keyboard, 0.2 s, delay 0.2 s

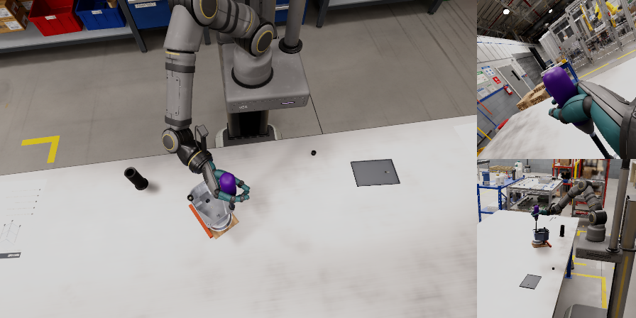R -7 587 224, 97 18 -13, -13 -1 -99, 0, tips 13 41 103, 18 62 104, 3 44 104. Base. Camera 870, -4 89 46, 100 4 0

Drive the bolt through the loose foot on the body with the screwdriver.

> x1 thumb 0 -1 0
